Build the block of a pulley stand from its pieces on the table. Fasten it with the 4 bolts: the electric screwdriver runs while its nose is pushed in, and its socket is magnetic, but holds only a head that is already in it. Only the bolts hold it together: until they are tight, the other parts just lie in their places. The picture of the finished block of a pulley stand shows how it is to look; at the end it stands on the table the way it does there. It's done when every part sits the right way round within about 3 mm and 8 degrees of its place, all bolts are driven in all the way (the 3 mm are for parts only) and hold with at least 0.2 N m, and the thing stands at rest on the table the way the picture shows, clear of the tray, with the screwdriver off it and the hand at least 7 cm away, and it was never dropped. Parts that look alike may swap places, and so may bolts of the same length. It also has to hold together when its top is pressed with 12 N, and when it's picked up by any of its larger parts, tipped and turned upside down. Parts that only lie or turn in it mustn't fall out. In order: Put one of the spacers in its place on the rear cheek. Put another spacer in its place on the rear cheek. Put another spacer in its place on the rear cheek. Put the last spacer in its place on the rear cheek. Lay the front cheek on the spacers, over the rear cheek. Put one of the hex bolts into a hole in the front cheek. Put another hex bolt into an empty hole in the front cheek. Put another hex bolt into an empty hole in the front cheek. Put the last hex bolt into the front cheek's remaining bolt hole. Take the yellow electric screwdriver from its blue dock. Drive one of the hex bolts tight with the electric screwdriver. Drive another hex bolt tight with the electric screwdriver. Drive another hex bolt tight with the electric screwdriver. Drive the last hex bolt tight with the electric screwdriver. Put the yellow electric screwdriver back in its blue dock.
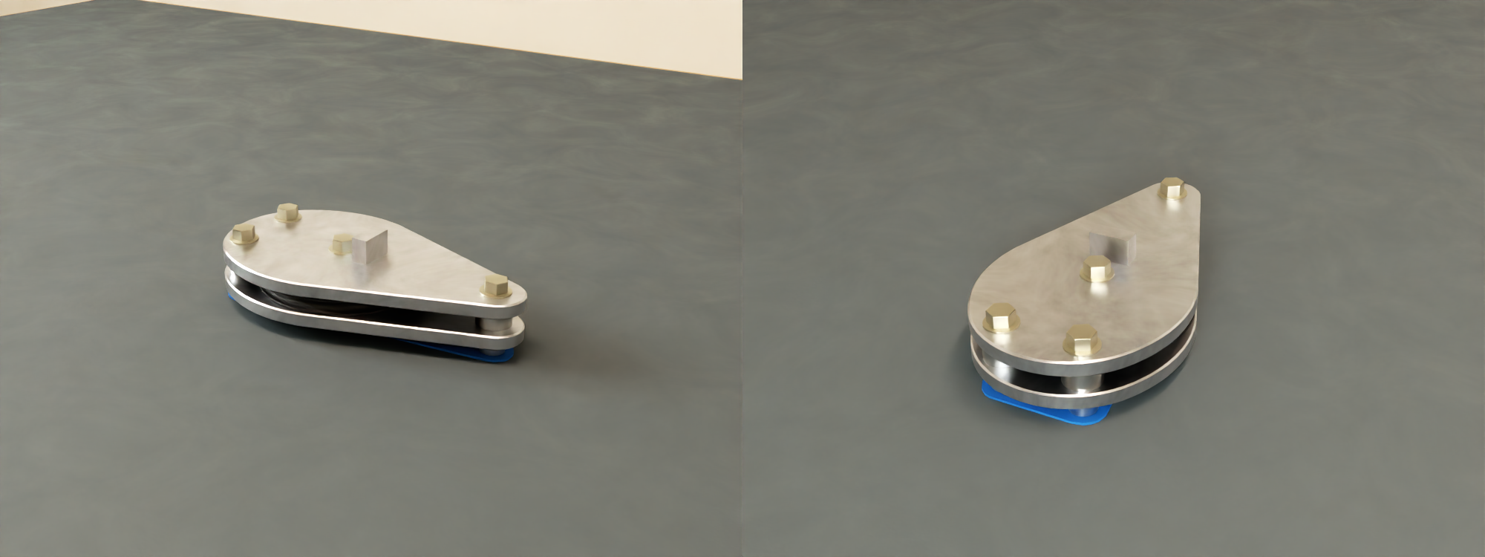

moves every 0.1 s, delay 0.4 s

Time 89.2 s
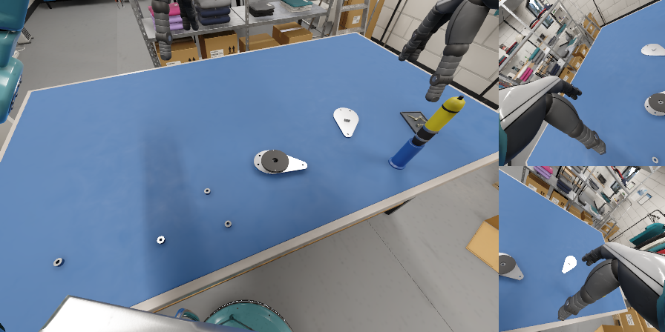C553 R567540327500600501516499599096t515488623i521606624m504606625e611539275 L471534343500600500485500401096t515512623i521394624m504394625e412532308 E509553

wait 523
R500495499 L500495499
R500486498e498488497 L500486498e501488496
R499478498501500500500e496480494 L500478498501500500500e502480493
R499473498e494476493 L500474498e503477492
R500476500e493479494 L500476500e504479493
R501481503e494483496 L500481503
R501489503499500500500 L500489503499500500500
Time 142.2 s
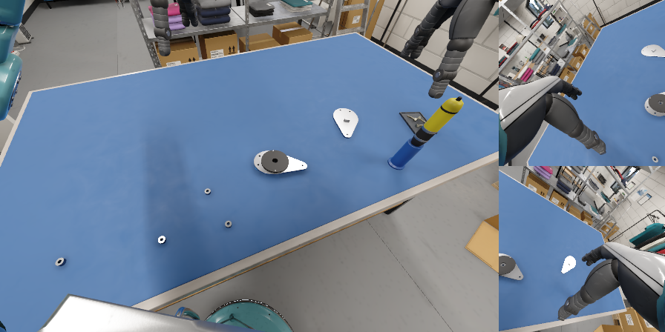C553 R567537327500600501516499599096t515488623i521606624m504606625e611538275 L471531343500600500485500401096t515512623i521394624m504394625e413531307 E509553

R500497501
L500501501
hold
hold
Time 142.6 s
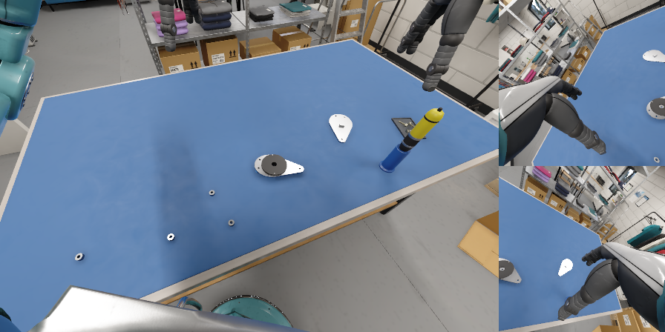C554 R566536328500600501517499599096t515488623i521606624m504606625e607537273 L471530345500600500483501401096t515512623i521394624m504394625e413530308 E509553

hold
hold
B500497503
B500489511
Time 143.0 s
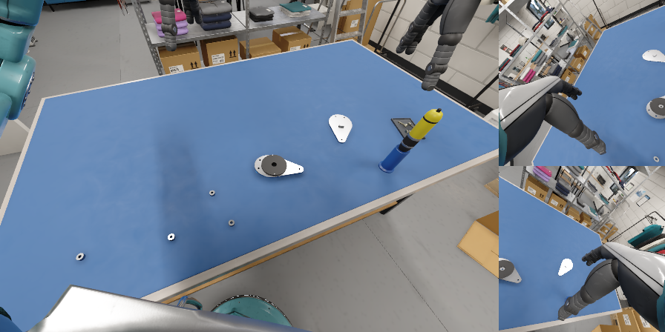C554 R566537328500600500517500599096t515488623i521606624m504606625e607537273 L471531346500600500483500401096t515512623i521394624m504394625e414530308 E509553

B501478522
B502466534
B503455544
B504447553
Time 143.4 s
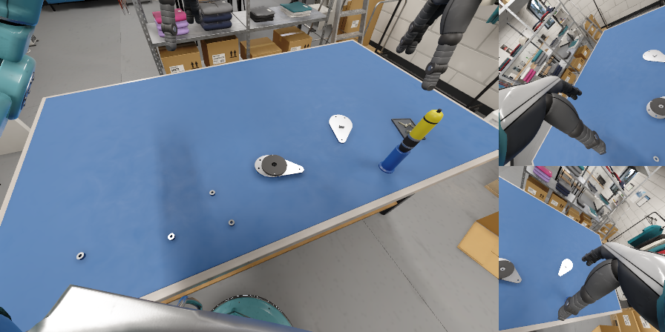C554 R566537328500600501517499599096t515488623i521606624m504606625e607537273 L471531346500600500483500401096t515512623i521394624m504394625e414530308 E509553

B505441559
B506438563
B506436564
B505436563
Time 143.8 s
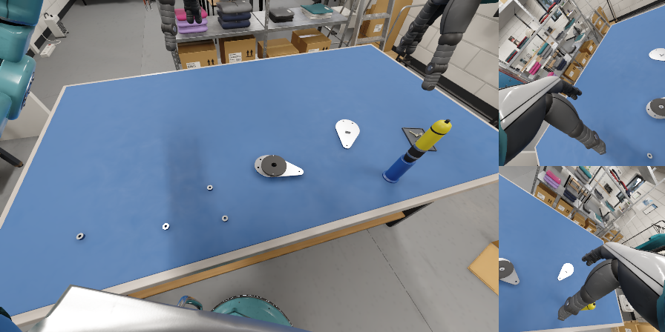C554 R571544332500600500514500599096t515488623i521606624m504606625e611544277 L475538347500600500486500401096t515512623i521394624m504394625e418537309 E509553

B505439561
B505445556
B504452549
B503461540
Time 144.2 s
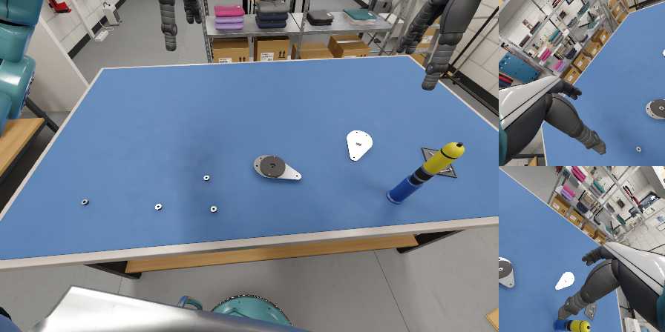C553 R569538334500600500515500599096t515488623i521606624m504606625e609539278 L473532349500600500486500401096t515512623i521394624m504394625e415531312 E509553

B502471530
B501482518
hold
hold
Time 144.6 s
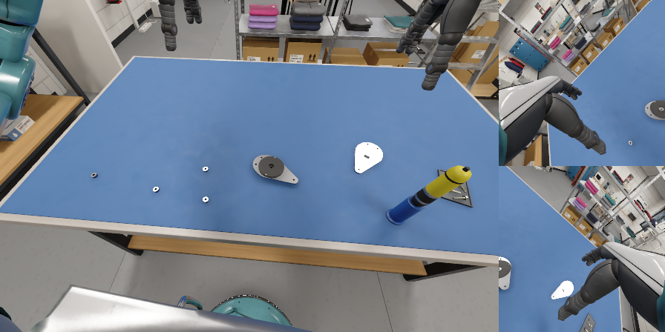C554 R568541332500600500516500599096t515488623i521606624m504606625e608542277 L472535348500600500485500401096t515512623i521394624m504394625e415534309 E509553

hold
hold
hold
hold
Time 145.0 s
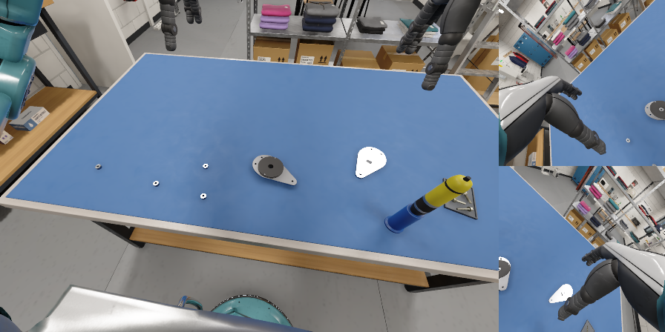C553 R567539333500600500517500599096t515488623i521606624m504606625e607539279 L471533350500600500484500401096t515512623i521394624m504394625e414532312 E509553

hold
hold
hold
hold
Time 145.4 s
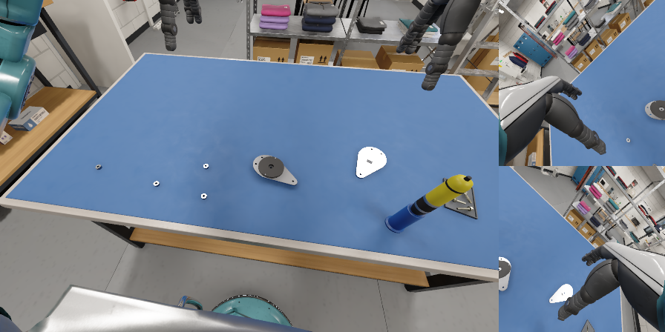C553 R567539333500600501517499599096t515488623i521606624m504606625e607539279 L471533350500600500484500401096t515512623i521394624m504394625e414532312 E509553

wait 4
Lm500503500
Li498500500m500520498
Li496500500m500547483
Li495500500m502555459
Lm502538455
Li498500500m502514468
hold
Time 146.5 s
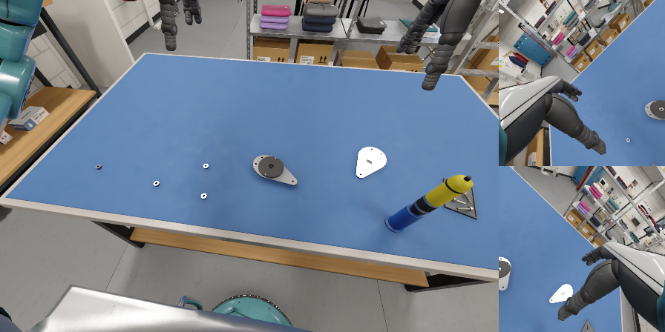C553 R567539333500600501517499599096t515488623i521606624m504606625e607539279 L471533350500600500484500401096t515512623i520394624m504408624e414532312 E509553

hold
hold
hold
hold
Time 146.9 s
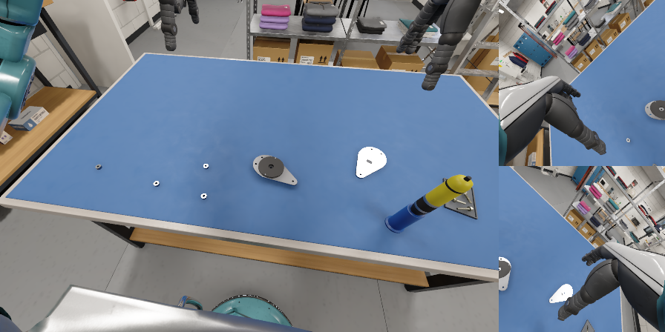C553 R567539333500600501517499599096t515488623i521606624m504606625e607539279 L471533350500600500484500401072t515512623i516395624m506456576e414532312 E509553

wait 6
R499502500500500499500t500501500 L500503500t500495501i500505501
R497506499500500497500t500505501i500497501m500498500 L499509500500502500500t500489501i500511501e490500496
R494511499500500494500t500507502i500495502m500496500e500499500 L498519501500503500500t500488501i500512501e481501493
R492514498501500492500t500506502i500494502m500495500 L496529501500505500500t500489499i500513495e475504490
R492517499502499492500t500505501m500496500e502498499 L496537501500506500500t500490494i500513487e476511489
R492520500503497493500t500503501e506498494 L496539501500506500500t500488486i500513483
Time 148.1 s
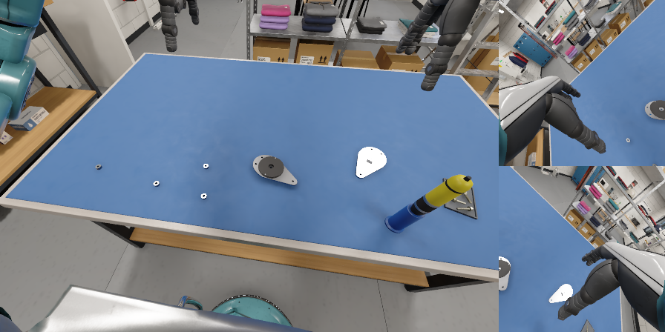C553 R567539333501600501517499599096t515489623i521606624m504606625e607539279 L471534350500600500483500401067t515509624i516398625m506456574e414532312 E509553

R494522500504494494500i500499500e510499491 L497539500500506499500t501489484i501510488
R496525501504492495500t500501500i500499500m500499500e512502489 L497539500500507499500t500491488i501510495
R497527503505491496500 L496540501500507500500t501489494i501510499
R498528505505488497500t500501500e513513485 L495540500500506500500t501490498i501505500
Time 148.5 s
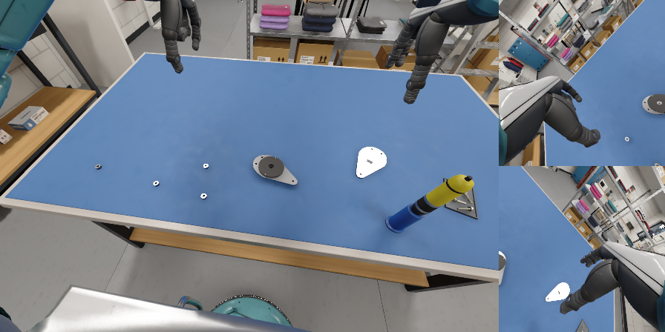C553 R564545333512599503515496599089t515497625i521599626m504601625e608539279 L470546351500600500476500403041t516493621i516418616m506456574e405534308 E509553

R498530505505485498500i500499500m500499500 L495540498500506500500t501496500i501504500
R499530506505484498500t500501500 L496539499500507500500i500502500
R500532508504482499500i500499500m500499500 L497541500500507500500t500501500
R501536510503479499500t500501500m500499500 L497546501500507500500t500497500
